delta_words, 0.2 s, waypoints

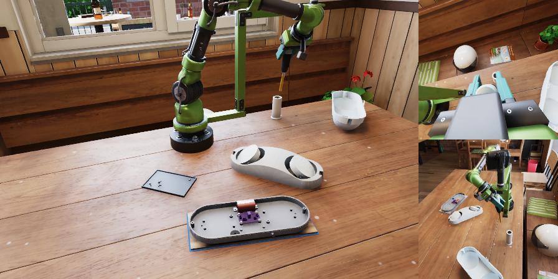R 277 260 1115, -19 69 70, 97 4 22, 35. Camera 556, -2 49 87, 100 5 0

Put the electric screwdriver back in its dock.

R right 2 down 11 away 36 tipaway 3 ccw 4 tipright 1 close 35
